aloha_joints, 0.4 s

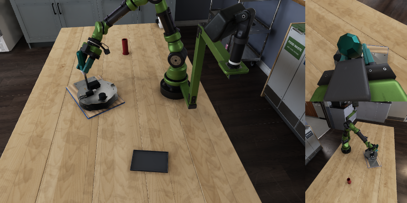R joints 24 17 10 110 44 50 -113, 475 6 188, 50 50 -71, 71 -71 0, 38. Camera 250 957 765, -9 -75 -65, -99 13 0
[0.426, 0.292, 0.176, 1.924, 0.761, 0.879, -1.978, 0.40]

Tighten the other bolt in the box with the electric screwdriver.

[0.447, 0.300, 0.201, 1.922, 0.750, 0.873, -1.967, 0.30]
